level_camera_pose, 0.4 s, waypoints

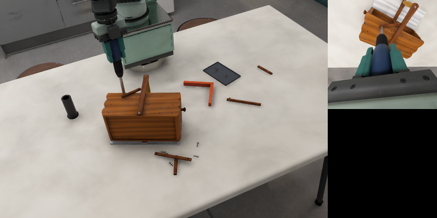R -204 590 854, 4 99 -12, 85 3 53, 34. Camera 920, -5 70 71, 100 8 0
R449648464504599488585503553034

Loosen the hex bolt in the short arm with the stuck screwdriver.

R449647464504599487585503553000
